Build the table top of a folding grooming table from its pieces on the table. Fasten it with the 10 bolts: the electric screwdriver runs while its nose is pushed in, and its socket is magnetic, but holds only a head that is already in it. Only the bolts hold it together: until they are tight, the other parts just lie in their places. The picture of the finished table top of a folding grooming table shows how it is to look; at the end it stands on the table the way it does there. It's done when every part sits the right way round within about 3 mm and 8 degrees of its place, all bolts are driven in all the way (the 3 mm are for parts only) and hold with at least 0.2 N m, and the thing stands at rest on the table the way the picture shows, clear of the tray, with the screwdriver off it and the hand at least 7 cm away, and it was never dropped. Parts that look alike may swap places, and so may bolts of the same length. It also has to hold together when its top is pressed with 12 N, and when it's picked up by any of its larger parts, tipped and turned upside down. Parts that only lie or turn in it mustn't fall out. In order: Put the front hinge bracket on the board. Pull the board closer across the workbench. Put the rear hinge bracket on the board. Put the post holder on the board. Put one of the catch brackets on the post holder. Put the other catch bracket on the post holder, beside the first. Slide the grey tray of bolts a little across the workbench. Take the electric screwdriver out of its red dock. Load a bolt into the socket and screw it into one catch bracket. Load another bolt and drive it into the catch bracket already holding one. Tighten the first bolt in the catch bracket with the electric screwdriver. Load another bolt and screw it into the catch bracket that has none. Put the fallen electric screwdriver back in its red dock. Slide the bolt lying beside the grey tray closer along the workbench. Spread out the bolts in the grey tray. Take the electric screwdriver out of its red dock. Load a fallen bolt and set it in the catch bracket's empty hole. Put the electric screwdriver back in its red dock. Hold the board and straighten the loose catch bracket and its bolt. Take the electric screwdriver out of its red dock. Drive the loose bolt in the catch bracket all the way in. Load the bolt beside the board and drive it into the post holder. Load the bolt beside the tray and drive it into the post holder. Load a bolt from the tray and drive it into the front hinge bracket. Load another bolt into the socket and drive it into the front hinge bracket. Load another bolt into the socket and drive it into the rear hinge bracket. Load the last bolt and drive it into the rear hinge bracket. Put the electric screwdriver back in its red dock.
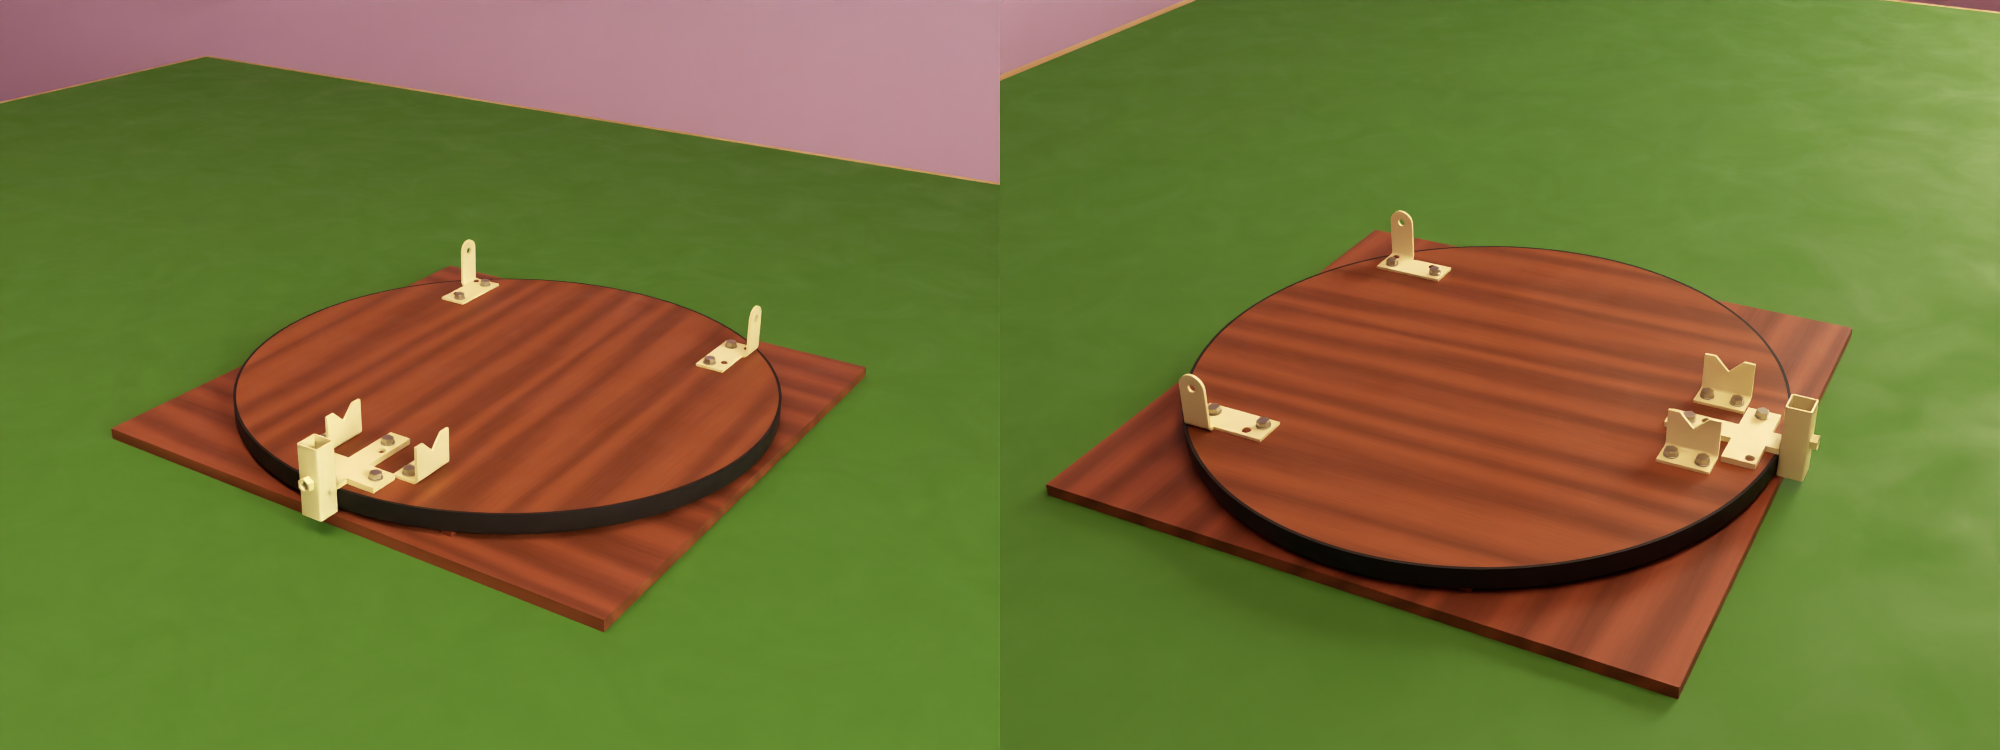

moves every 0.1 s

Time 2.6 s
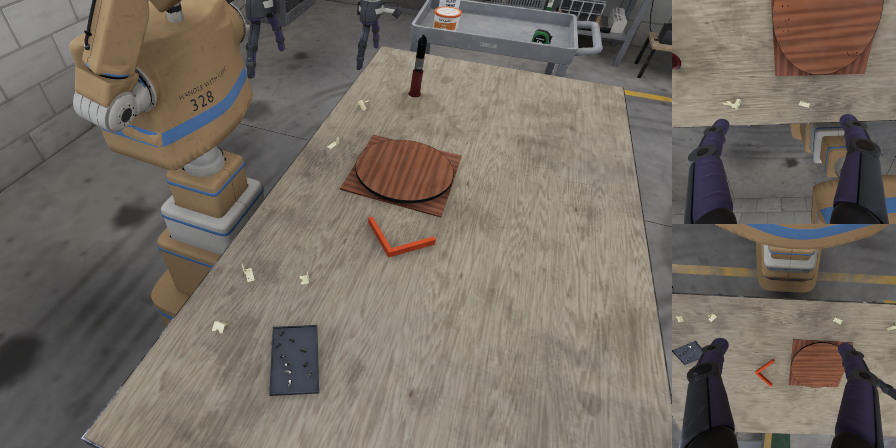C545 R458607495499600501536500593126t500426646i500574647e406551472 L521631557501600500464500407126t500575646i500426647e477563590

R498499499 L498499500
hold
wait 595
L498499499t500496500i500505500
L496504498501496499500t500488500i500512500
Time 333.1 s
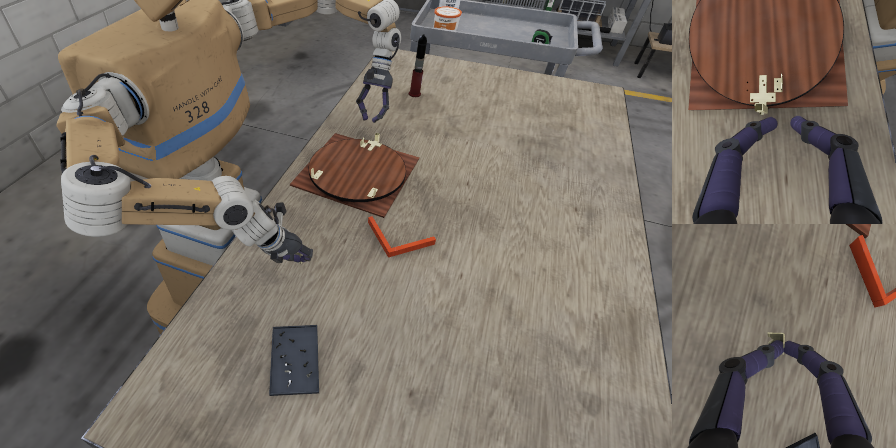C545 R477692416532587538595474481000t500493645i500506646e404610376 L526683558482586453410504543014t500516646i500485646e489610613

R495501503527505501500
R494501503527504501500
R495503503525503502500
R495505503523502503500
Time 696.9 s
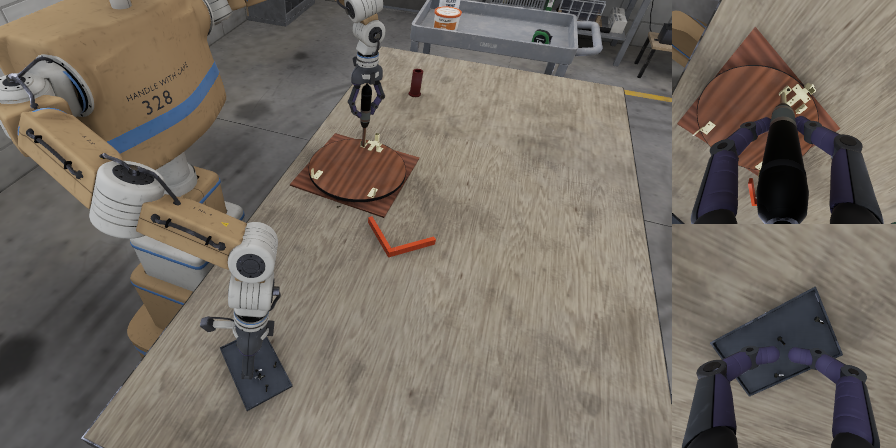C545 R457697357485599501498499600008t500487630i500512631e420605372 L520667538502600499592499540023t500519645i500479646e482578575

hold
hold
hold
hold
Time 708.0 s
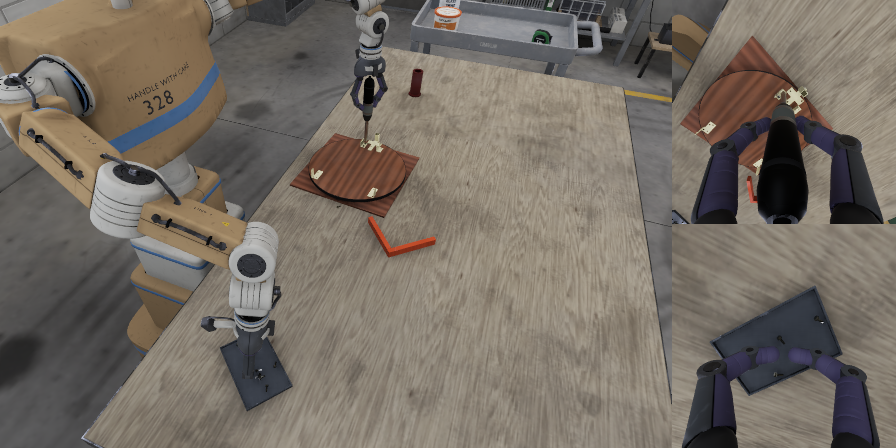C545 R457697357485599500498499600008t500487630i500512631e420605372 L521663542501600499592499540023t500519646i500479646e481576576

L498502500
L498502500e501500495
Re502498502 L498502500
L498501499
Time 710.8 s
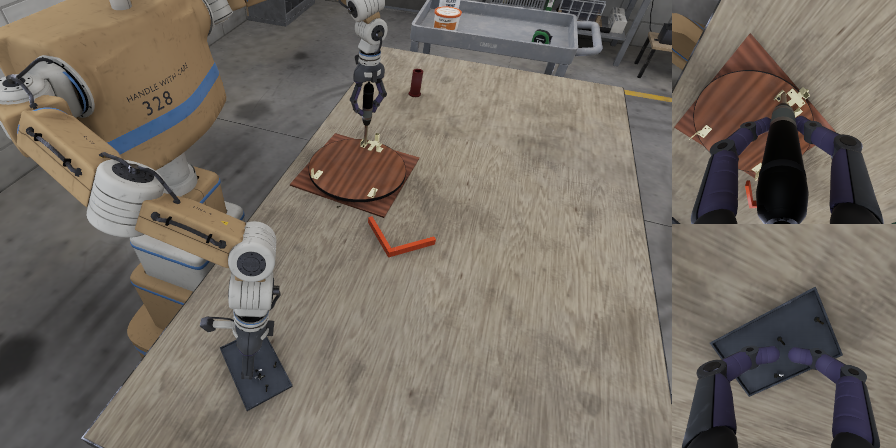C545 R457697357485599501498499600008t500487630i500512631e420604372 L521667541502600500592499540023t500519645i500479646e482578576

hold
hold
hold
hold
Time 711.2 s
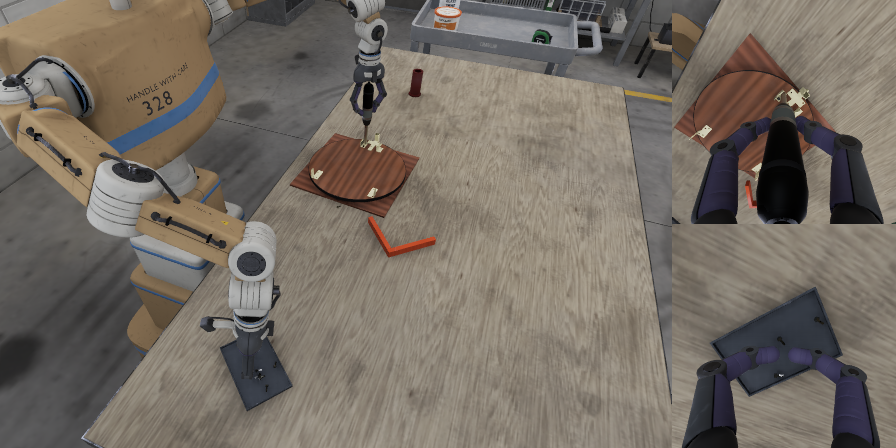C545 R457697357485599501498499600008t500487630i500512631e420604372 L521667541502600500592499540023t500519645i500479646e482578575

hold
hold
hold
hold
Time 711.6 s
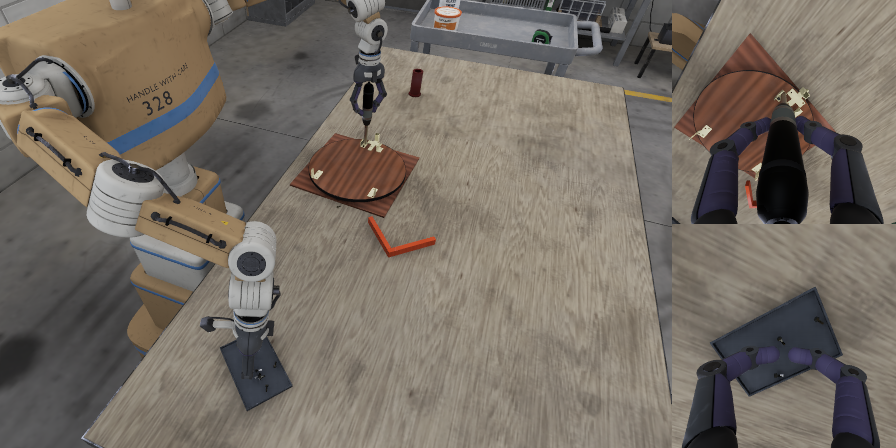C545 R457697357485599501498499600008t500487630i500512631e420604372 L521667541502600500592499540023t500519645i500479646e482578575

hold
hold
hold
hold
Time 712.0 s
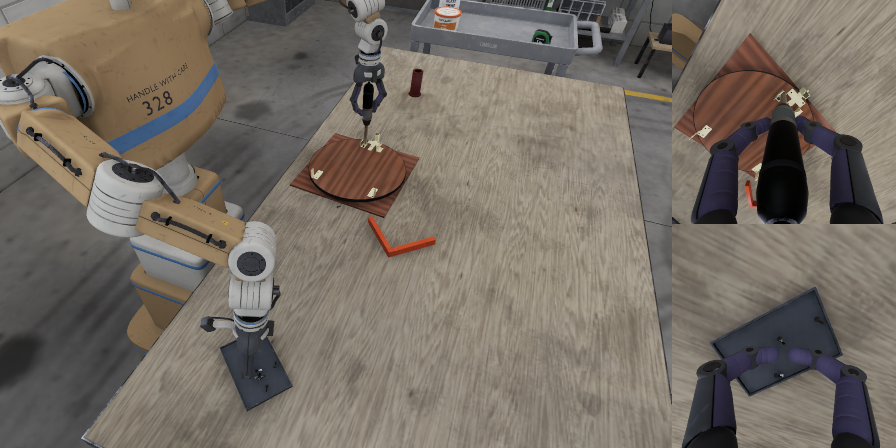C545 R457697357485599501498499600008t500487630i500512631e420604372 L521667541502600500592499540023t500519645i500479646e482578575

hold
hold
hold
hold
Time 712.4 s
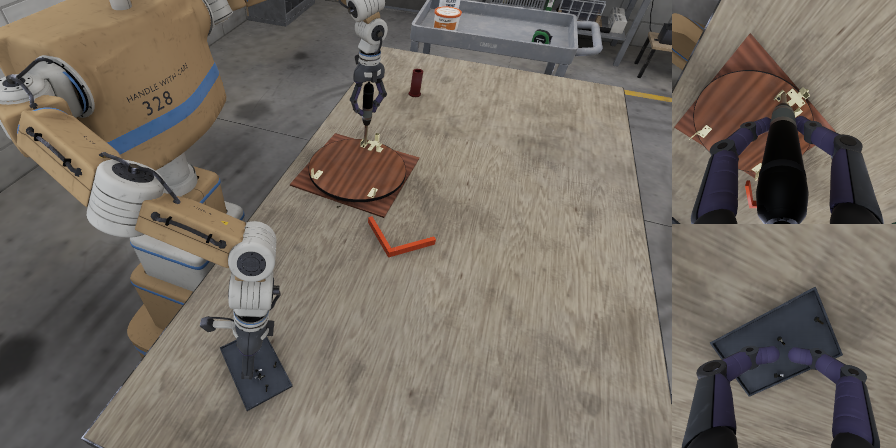C545 R457697357485599501498499600008t500487630i500512631e420604372 L521667541502600500592499540023t500519645i500479646e482578575

hold
hold
hold
hold
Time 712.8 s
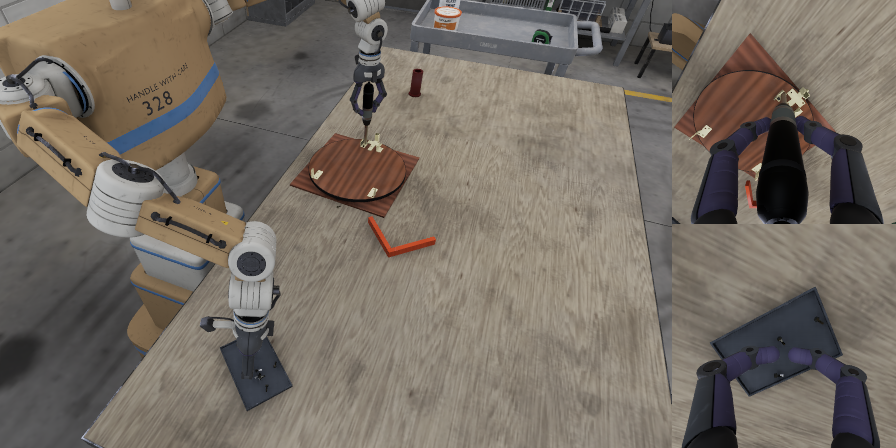C545 R457697357485599501498499600008t500487630i500512631e420604372 L521667541502600500592499540023t500519645i500479646e482578575

hold
hold
hold
hold
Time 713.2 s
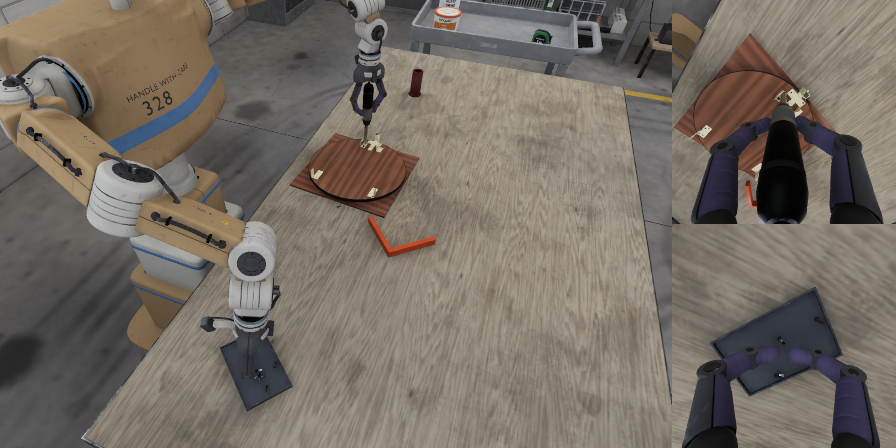C545 R457697357485599501498499600008t500487630i500512631e420604372 L521667541502600500592499540023t500519645i500479646e482578575

hold
hold
hold
hold
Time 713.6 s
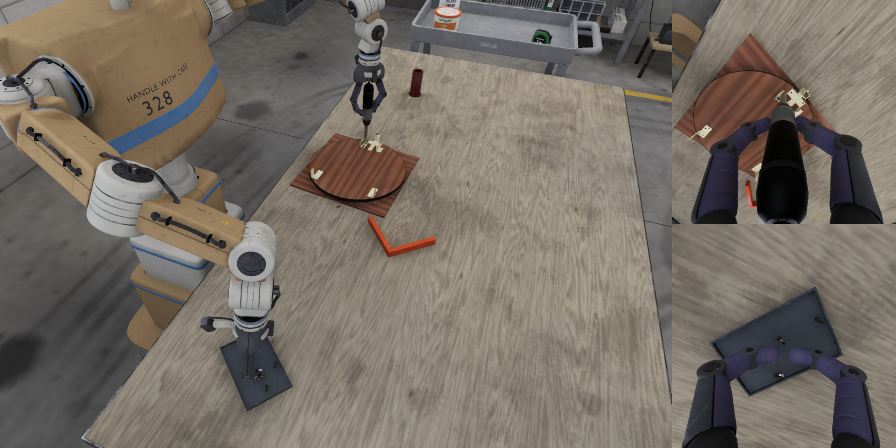C545 R457697357485599501498499600008t500487630i500512631e420604372 L521667541502600500592499540023t500519645i500479646e482578576

hold
hold
hold
hold
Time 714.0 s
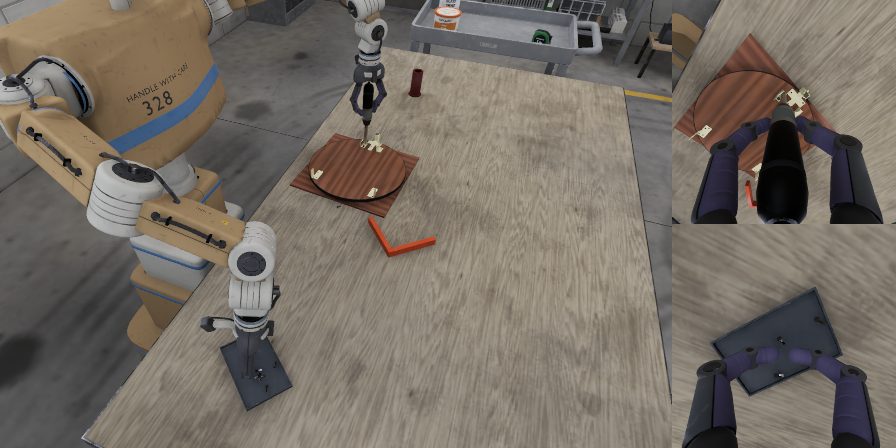C545 R457697357485599501498499600008t500487630i500512631e420604372 L521667541502600500592499540023t500519645i500479646e482578576

hold
hold
hold
hold
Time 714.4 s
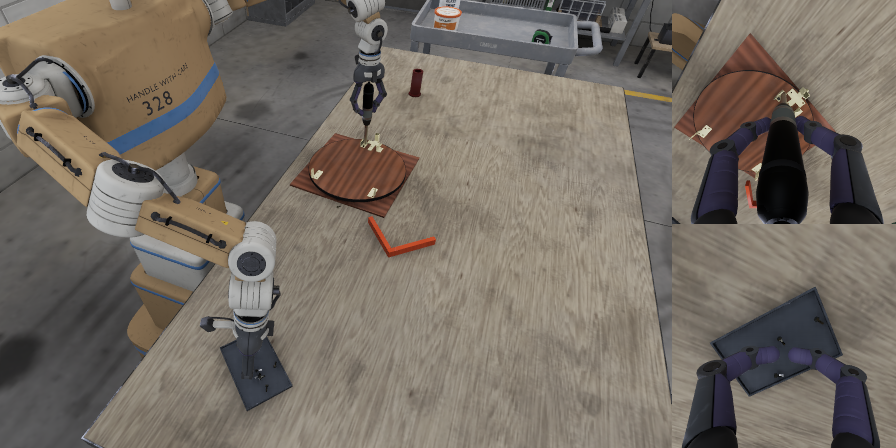C545 R457697357485599501498499600008t500487630i500512631e420604372 L521667541502600500592499540023t500519645i500479646e482578576

hold
hold
hold
hold
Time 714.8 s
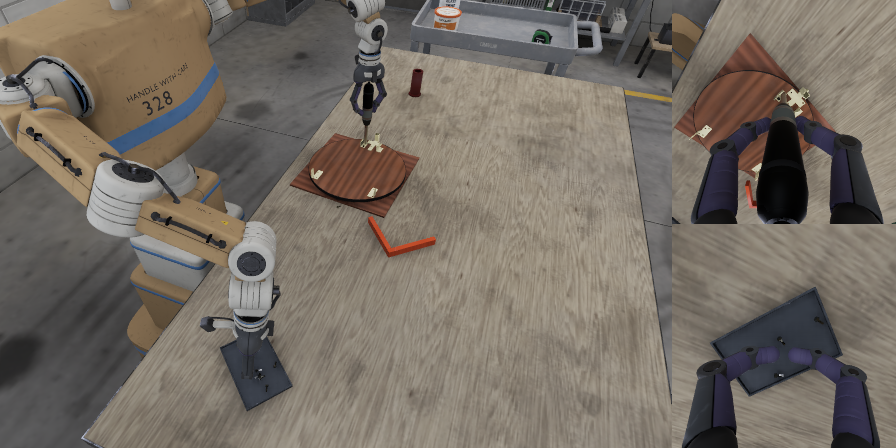C545 R457697357485599501498499600008t500487630i500512631e420604372 L521667541502600500592499540023t500519645i500479646e482578576

hold
hold
hold
hold
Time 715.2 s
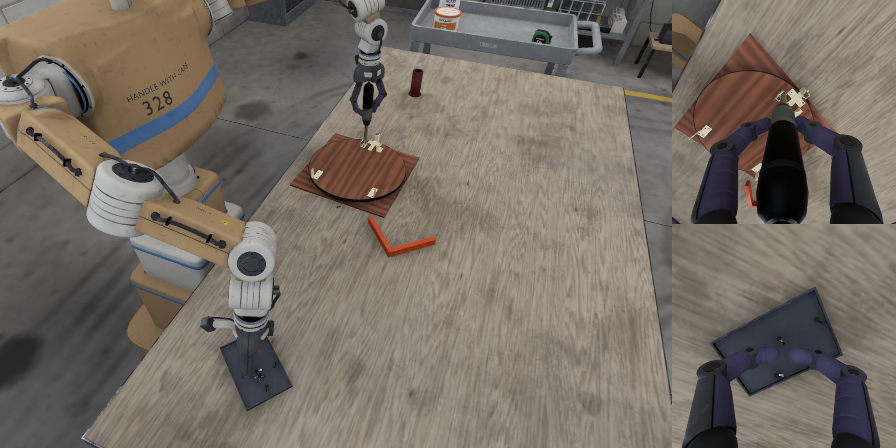C545 R457697357485599501498499600008t500487630i500512631e420604372 L521667541502600500592499540023t500519645i500479646e482578576

hold
hold
hold
hold
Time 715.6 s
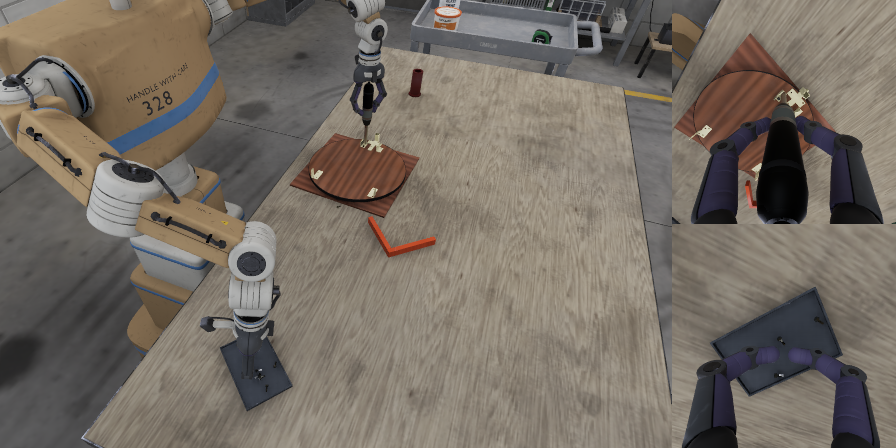C545 R457697357485599501498499600008t500487630i500512631e420604372 L521667541502600500592499540023t500519645i500479646e482578576

hold
hold
hold
R498502501 L498504502
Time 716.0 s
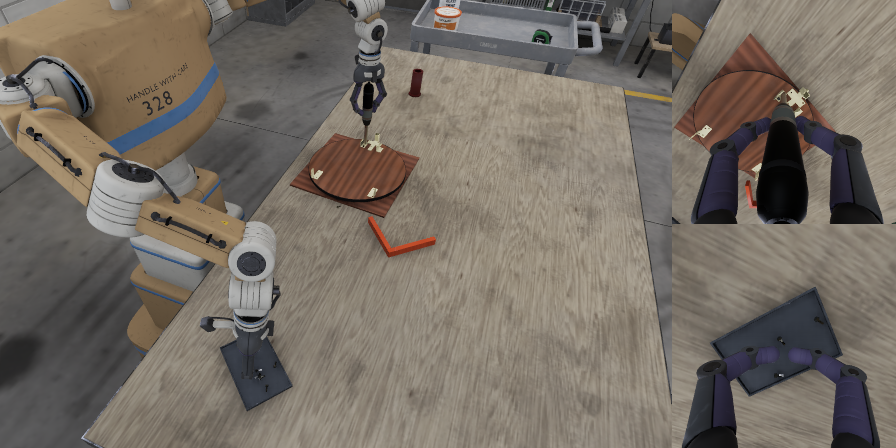C545 R457697357485599501498499600008t500487630i500512631e420604372 L521667541502600500592499540023t500519645i500479646e482578576

R497509501500499499500 L498501502
R497513501 L498497501
R497511500 L498492501
R498506500 L499487501
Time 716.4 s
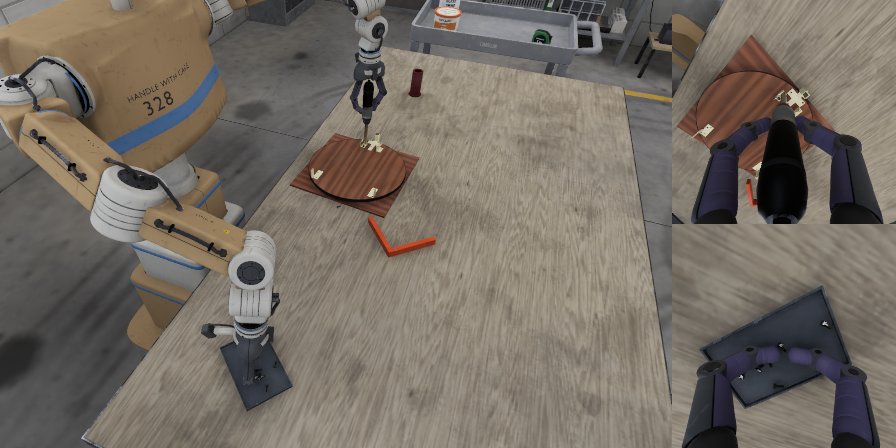C545 R456703357485599501497499600008t500487630i500512631e420607372 L521665542501600499592499540023t500519646i500479646e481577576

R498503501 L499479499
R497502500 L499475498
L499476498
L501481497
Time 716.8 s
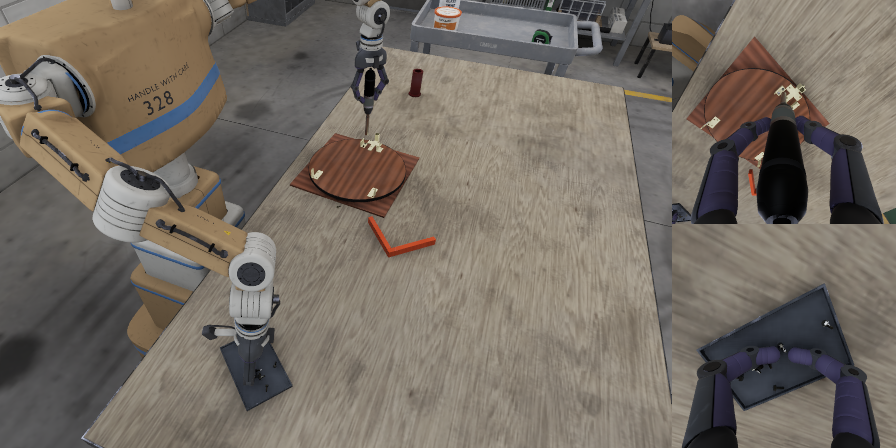C545 R457703357486599500497499600008t500488629i500512630e420608373 L522656541501600499592499540023t500519646i500479646e480573576

hold
Rt500499501
L498498500
Rt500504501i500496501
hold
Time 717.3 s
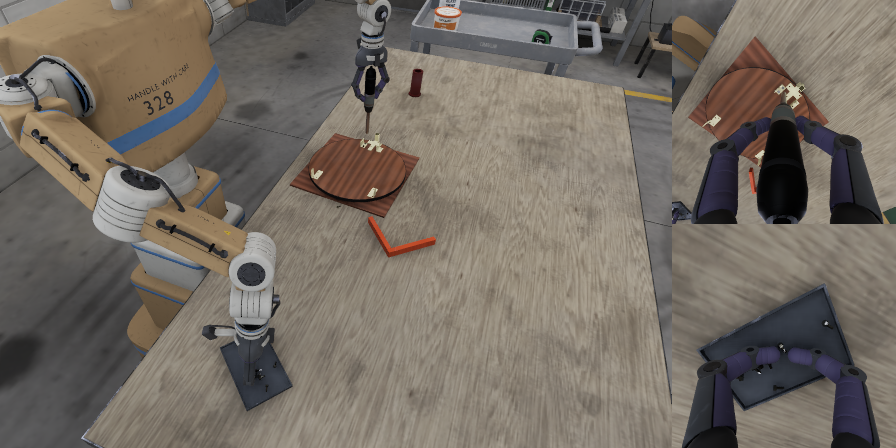C545 R457703356486599500497499600007t500488629i500512630e420608373 L522655541501600499592499540023t500519646i500479646e480572575

Ri500495501
R497500501t500503500i500495500
Rt500503500
hold
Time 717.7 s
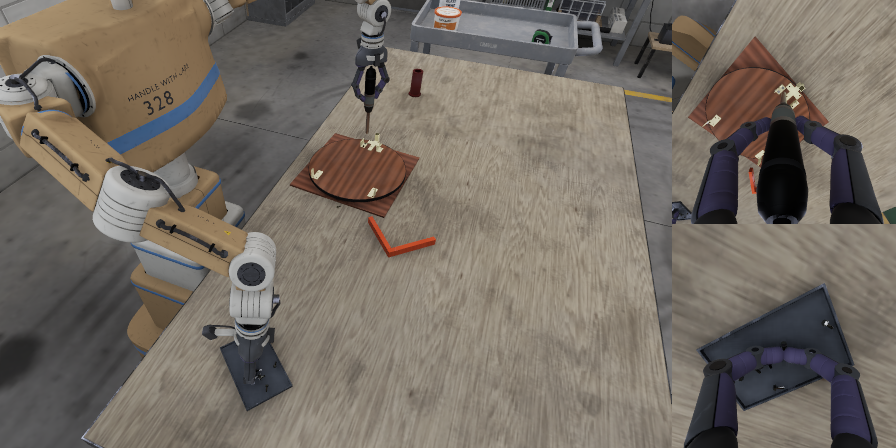C545 R457703357486599500497499600000t500493630i500506630e420608373 L522655541501600499592499540023t500519646i500479646e480572575

Rt500501499i500496498
Rt500503497i500491495
Rt500506495i500487492
Ri500488492
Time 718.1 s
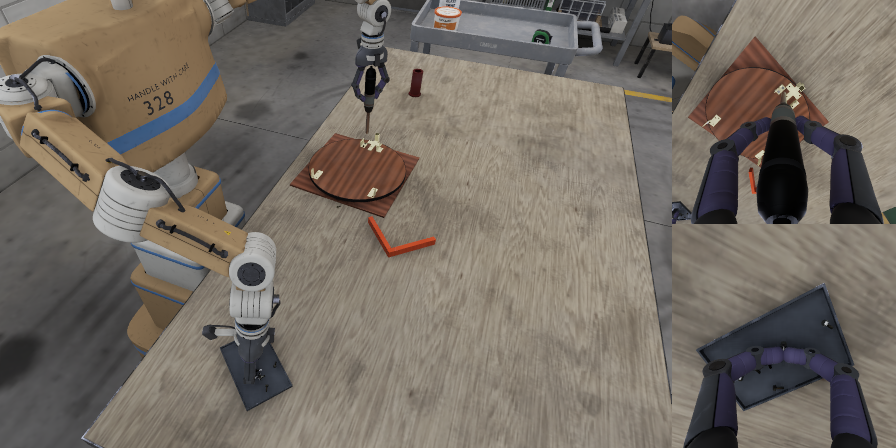C545 R457703357486599500497499600000t500492629i500506630e420608373 L522655541501600499592499540023t500519646i500479646e480572575

Rt500507496
hold
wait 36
R497498500 L496496494
R497496501 L492494487500501500500
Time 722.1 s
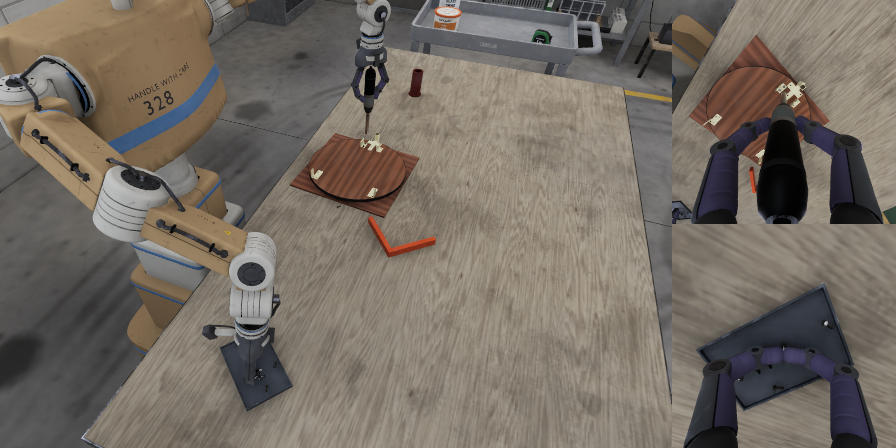C545 R457703357486599500497499600000t500492629i500506630e420608373 L521655539501600499592499540023t500519646i500479646e480572574

R497490502500501499500i500488492 L485491476500502500500
R498484504500502499500 L479489466500503500500e502490483
R499482509502506497500 L476487459499504500500e501484476
R501482515504511495500 L475486457499503500500
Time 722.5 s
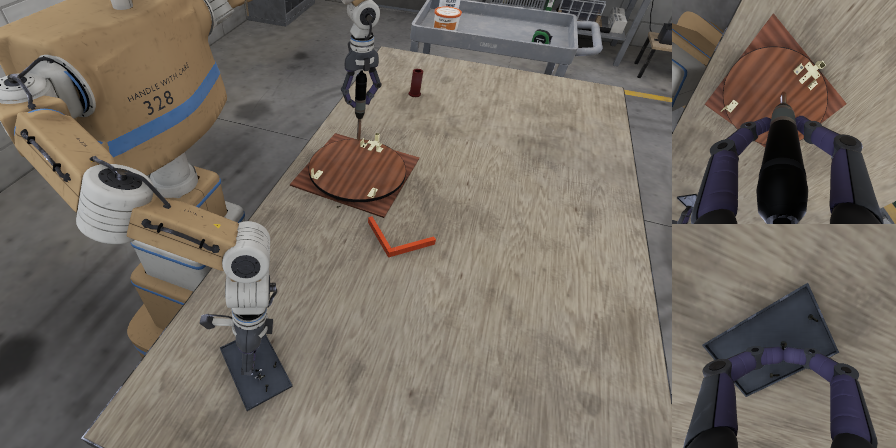C545 R457697359489599503504498600000t500492629i500506630e417604368 L513651524502600499593499535023t500519646i500479646e480568569

R502484521506515493500 L473486454499503500500
R504487527507519492500 L473487454500504500500e501490466
R504490531509522491500 L473488454500504501500e497485462
R504493532511522491500 L474487454499504501500
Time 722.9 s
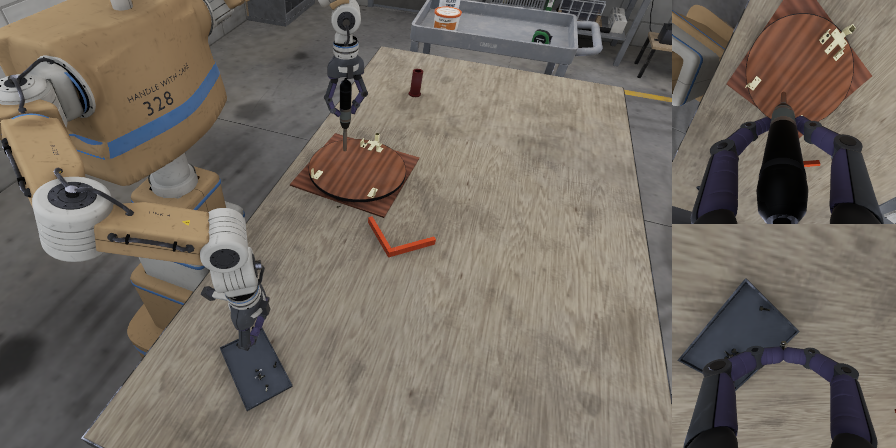C545 R459693370502599513528487595000t500492629i500506630e407603360 L504647506502600499595499531023t500519646i500479646e480562555

R504494534512522492500 L475486455499504500500e494489462
R505494534512522493500 L476486457499504500500
R506494534514522493500 L477485457499504500500
R506494535515522493500 L478485456499504500500
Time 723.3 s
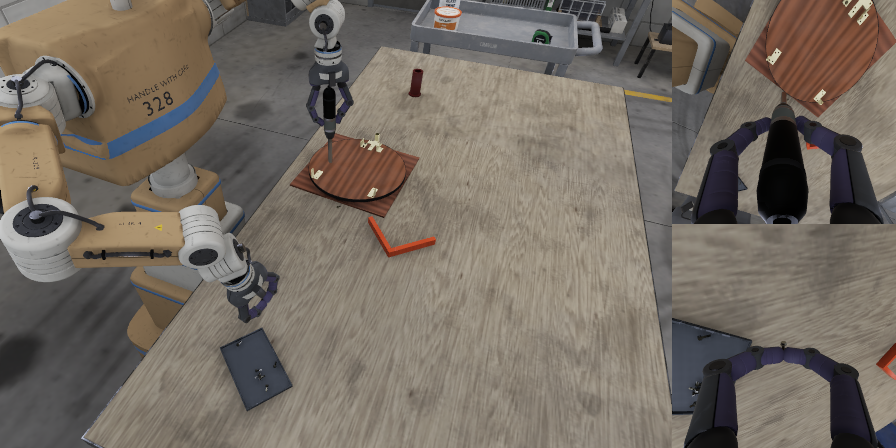C545 R462690386522593529557464574000t500492629i500506630e397608355 L493640483502600498597499524023t500519645i500479646e477558539

R506494535516522494500 L479487459499503500500
R505494535517521495500 L479489465499503500500
R505494535518520496500 L484492475
R506495535518519496500 L489494484499501500500
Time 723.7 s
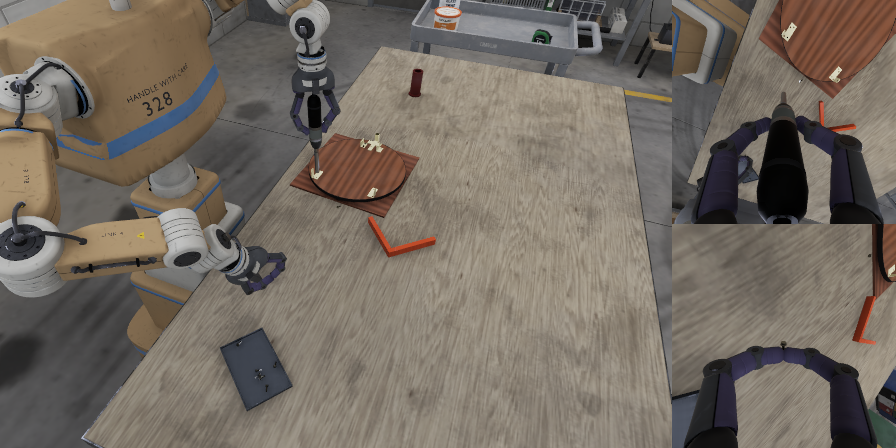C545 R465687401538583542573445541000t500492629i500506630e390614353 L485637469502600498598499521023t500519645i500479646e472556525

R506495533518518496500e488515501 L495496494
R506495533519518497500 L498497500
R506495533521517498500
R506495533522516498500
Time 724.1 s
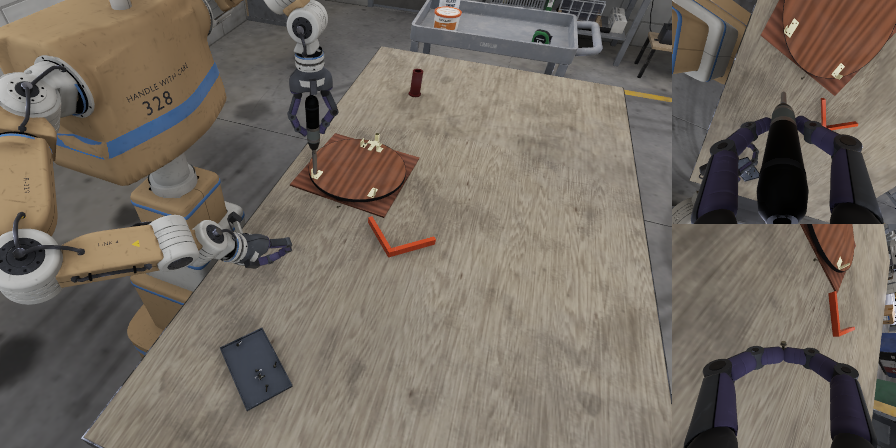C545 R468685413551570550577437508000t500493629i500506630e385621354 L484636467502600497598499521023t500519645i500479646e471556523

R506495533521515498500
R507495534521514499500
R507495534523514499500
R506495533524512499500
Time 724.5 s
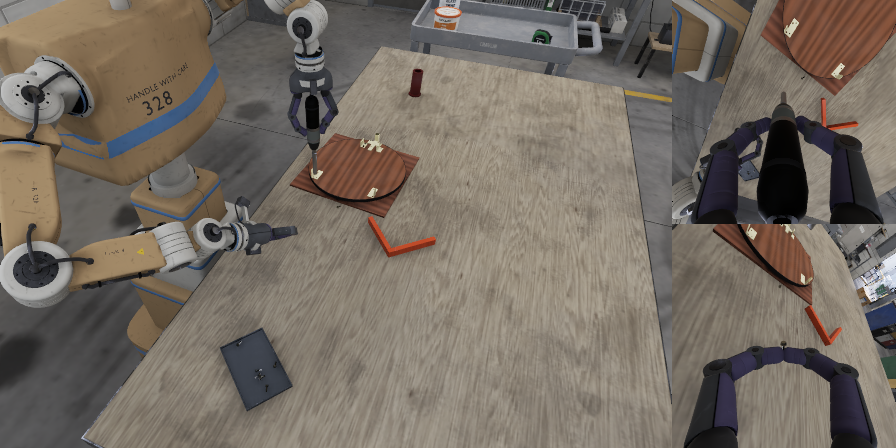C545 R472683429565549558574442466000t500493629i500506630e382632358 L485636467502600497598499521023t500519645i500479646e472556523

R506495534524511500500
R507496536524511500500e500528521
R507495537525510501500
R506495536526508501500
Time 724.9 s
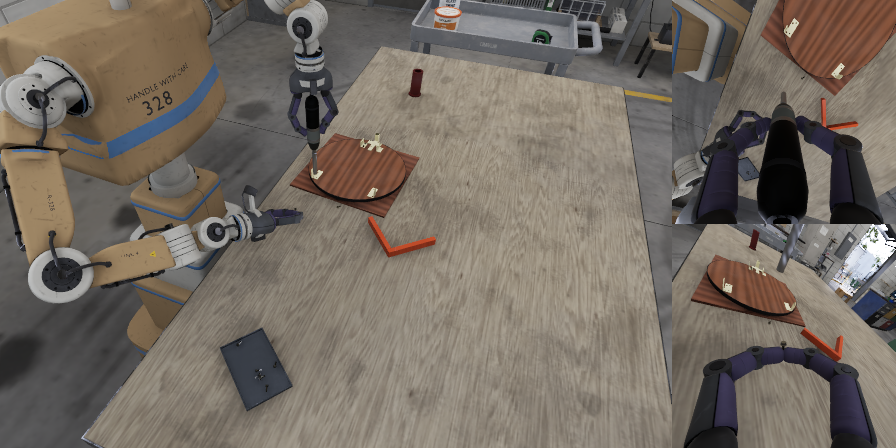C545 R475681443572531562569459440000t500493629i500505630e381643366 L485636467502600497598499521023t500519645i500479646e471556523

R506495535526507501500
R507495534524506500500
R508496534522505500500
R510497533520503501500
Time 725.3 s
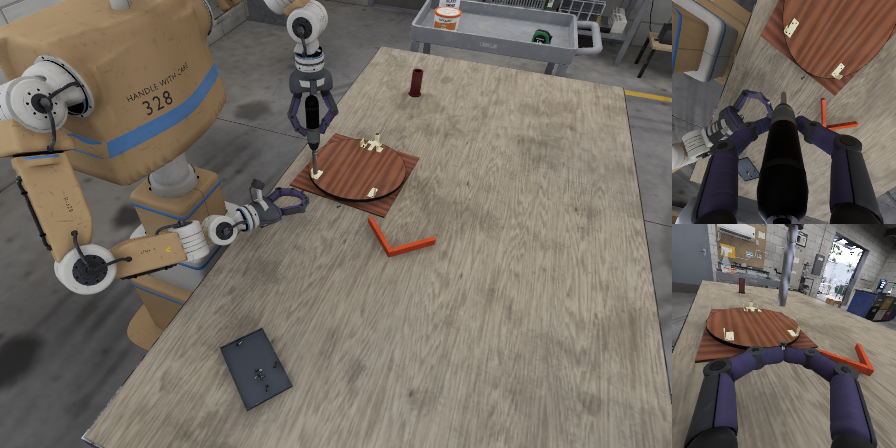C545 R479679459578507563563489423000t500493629i500505630e381655380 L484636467502600497598499521023t500519645i500479646e471556523

R513497529516502501500
R515497523510501500500
R513498517505501500500
R509498511e512500509
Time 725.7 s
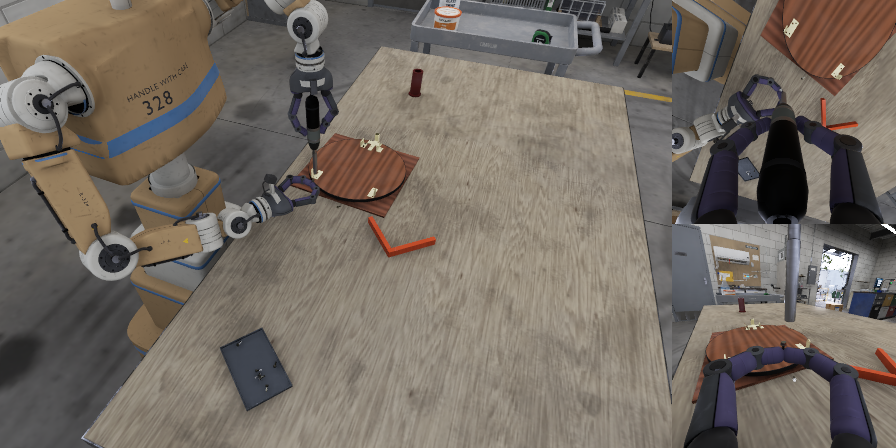C545 R485678468578498562562500422000t500493629i500505630e385660392 L485636468502600497598499521023t500519645i500479646e471556523

R505498506
hold
hold
hold
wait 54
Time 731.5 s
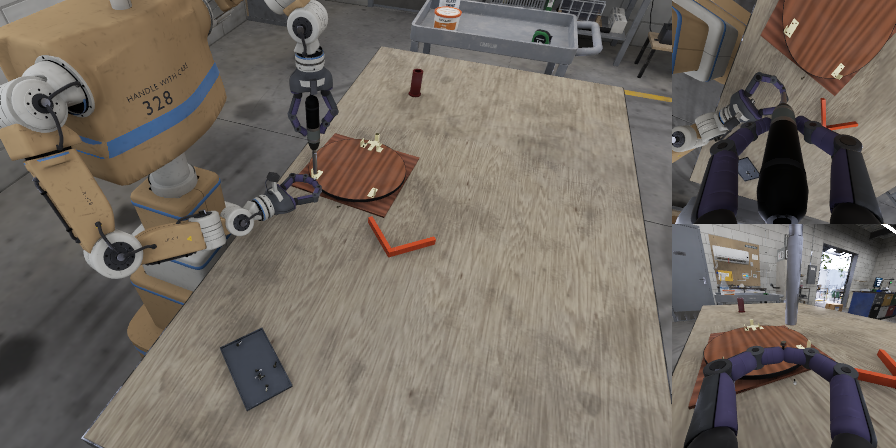C545 R486678469579499562562500421000t500493629i500505630e387660393 L485636468502600497598499521023t500519645i500479646e471556523

R499495499
R499491497
R500489496500501500500
R500489496
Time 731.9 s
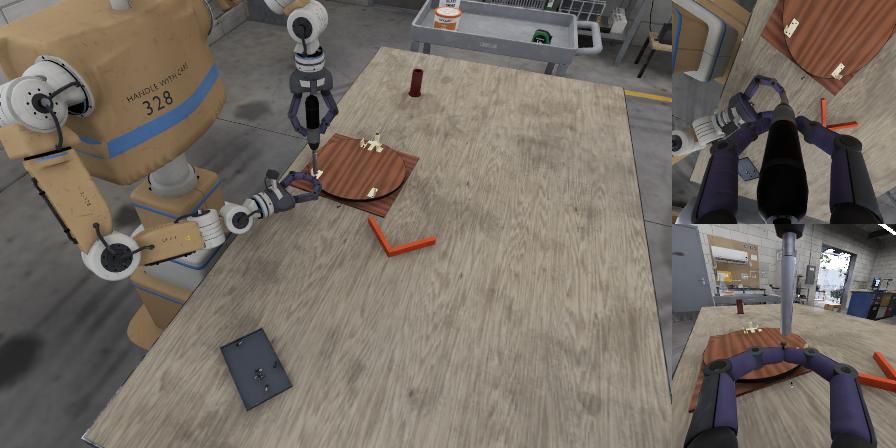C545 R486675468579499561561500421000t500493629i500505630e387659392 L485636468502600497598499521023t500519645i500479646e471556523

R499491497
R499493499
R500495501
R499496501500501500500
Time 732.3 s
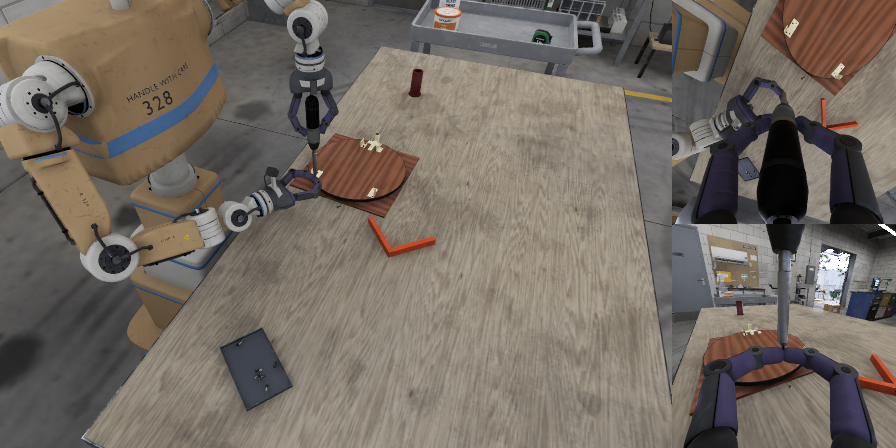C545 R486673467579499561561500421000t500493629i500505630e387659390 L485636468502600497598499521023t500519645i500479646e471556523

R499496501500506500500
R499497502500510499500
R499497502500504499500
R499497501500493500500
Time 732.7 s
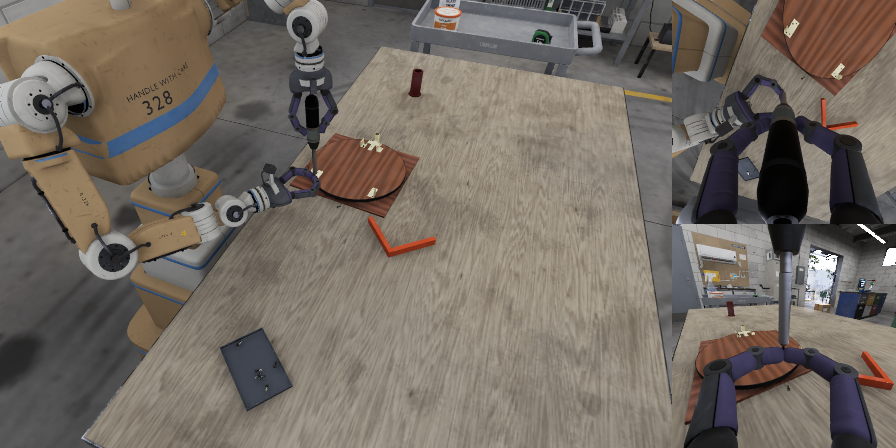C545 R486672468583499556556500417000t500493629i500505630e384661393 L484636468502600497598499521023t500519645i500479646e471556523

R500498499500487500500
R500499498500486500500
R500499499500495500500
R500498501500506500500
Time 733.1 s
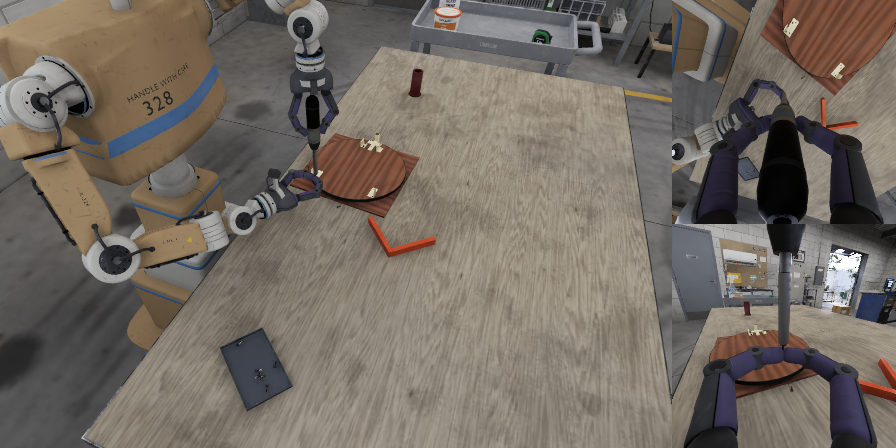C545 R486672467575498566566500425000t500493629i500505630e389657389 L485636467502600497598499521023t500519645i500479646e471556523

R498498502500508500500
hold
hold
hold
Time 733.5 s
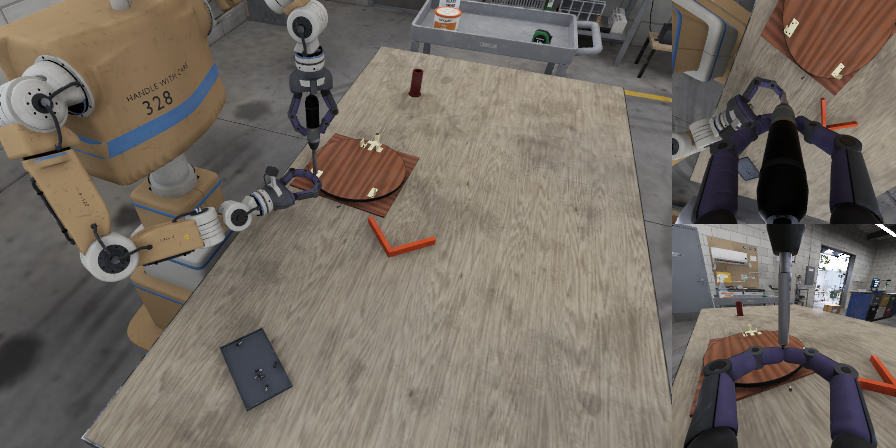C545 R486672467579499561561500421000t500493629i500505630e386659391 L485636468502600497598499521023t500519645i500479646e471556523

hold
hold
hold
L499499501
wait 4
R499500501
R499502501
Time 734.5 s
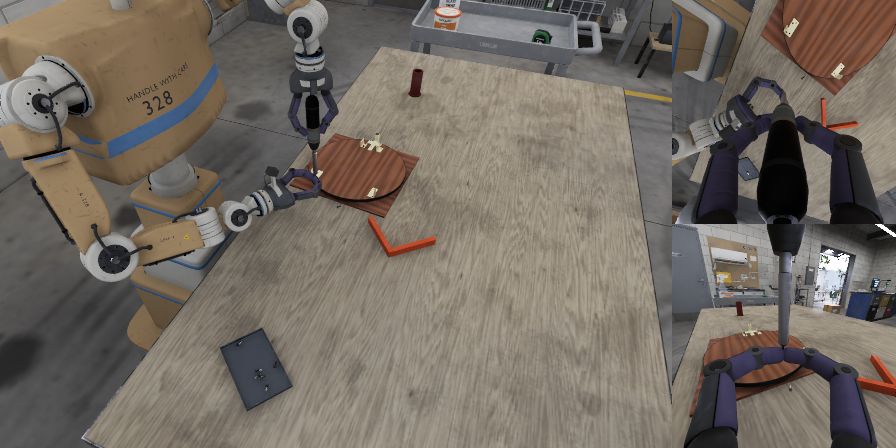C545 R486672467579498561561500421000t500493629i500505630e386659391 L485636468502600497598499521023t500519645i500479646e472556523

R499504501
R498505501
R498508502
R498511505499499500500
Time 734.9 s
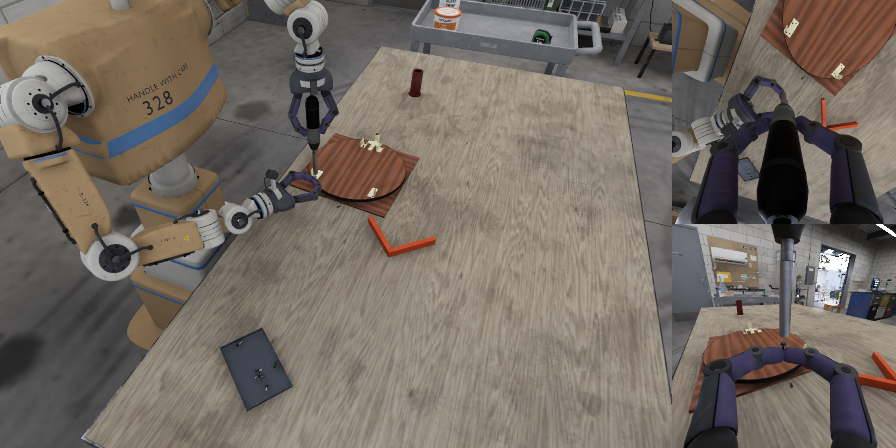C545 R486675467579498561561500421000t500493629i500505630e386660392 L485637468502600497598499521023t500519645i500479646e472556523

R498509505
hold
hold
hold
hold
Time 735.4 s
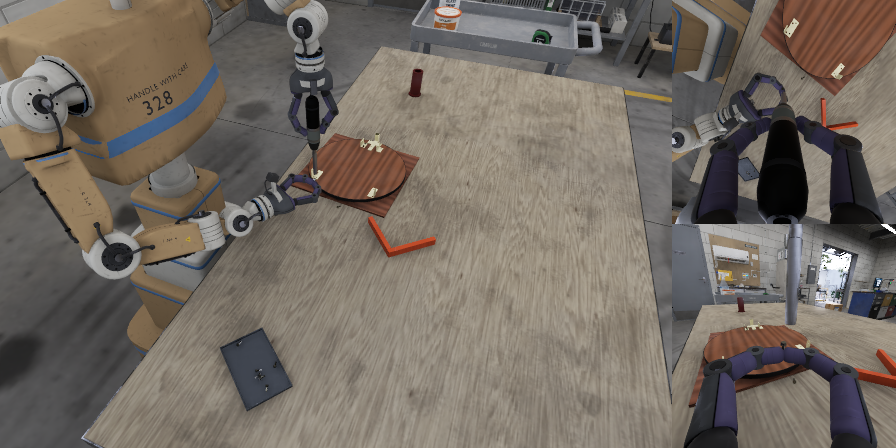C545 R485678469579499562562500421000t500493629i500505630e386660393 L485637468502600497598499521023t500519646i500480646e471556523

hold
Li500536481
hold
hold
hold
hold
hold
hold
hold
hold
Ri500488493
hold
hold
Rt500507495
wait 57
Ri500489492
hold
hold
hold
hold
hold
R500495499500498500500
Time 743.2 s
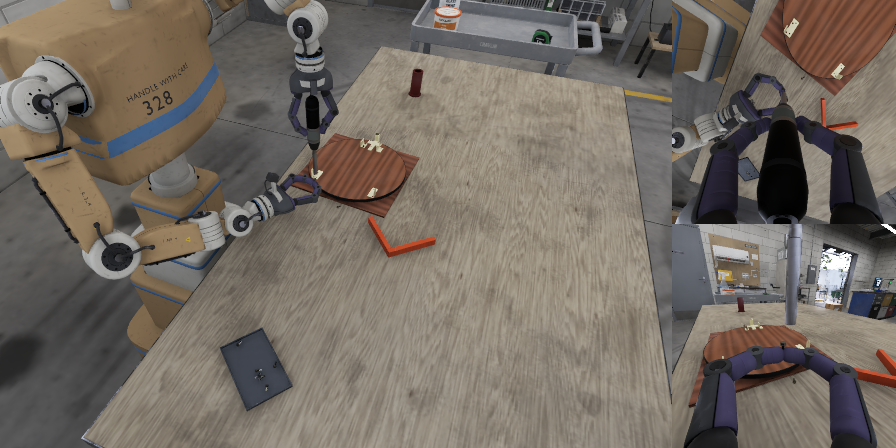C545 R485678469578499562562500422000t500493630i500505630e386660393 L485637468502600497598499521023t500519646i500480646e471556523

R501491498500496500500
R501489498500495500500
R500489498500495500500
R500491499e507493492
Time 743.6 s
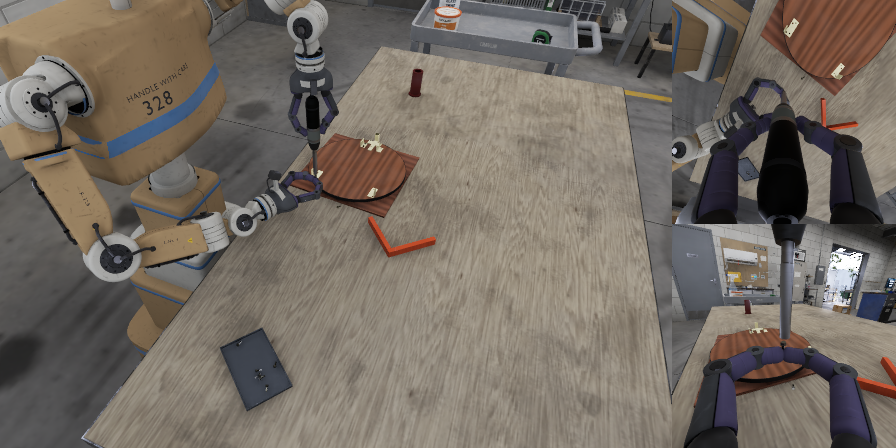C545 R486674467574499567567500426000t500493630i500505630e388658390 L485637468502600497598499521023t500519646i500479646e471556523

R500493500
R500495500
R499496501500499500500
R499497501500492500500
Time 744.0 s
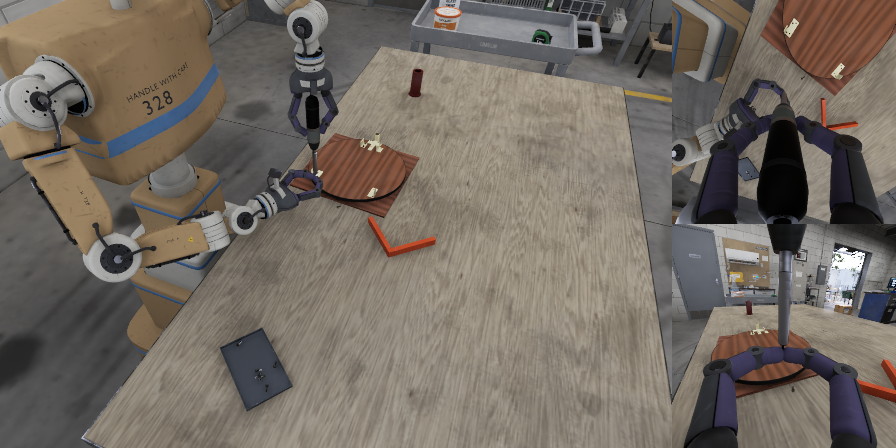C545 R486672468572499569569500428000t500493630i500505630e390657388 L485636468502600497598499521023t500519645i500479646e472556523

R500497501500488499500
R499498500500498500500
R498498501500510500500
R497498502500516500500
